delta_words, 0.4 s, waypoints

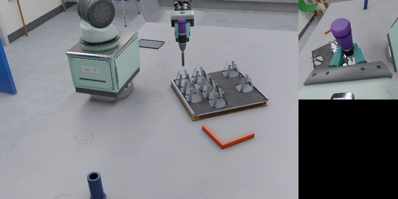R 93 577 1398, -9 52 -85, -99 0 10, 32. Camera 812, -4 52 85, 100 7 0

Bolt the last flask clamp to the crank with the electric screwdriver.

R left 1 down 41 near 6 tipnear 1 cw 1 tipleft 1 close 32
